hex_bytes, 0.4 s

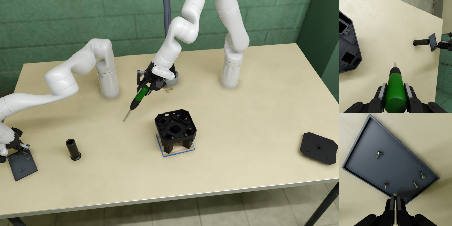R -650 1077 788, 8 96 25, -96 0 30, 2. L -109 847 927, -51 86 -6, -85 -51 -10, 31. Camera 1121, 0 73 68, 100 1 0

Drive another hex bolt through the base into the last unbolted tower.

66C62369D77D9AF520FF6800801800800800800C17
